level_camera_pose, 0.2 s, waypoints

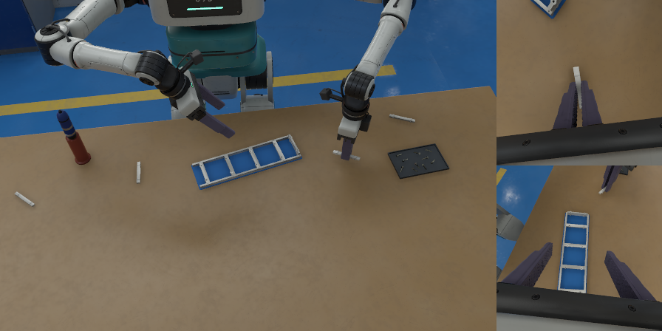R -111 949 908, 55 82 16, 27 0 -96, 96. L 227 1119 916, -2 100 -1, 38 1 92, 8. Base. Camera 1920, -4 78 62, 100 5 0
R472737477555582516527500404096 L557780479498600499538501592008 B500500500

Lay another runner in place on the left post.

L550776479490599497546507589000
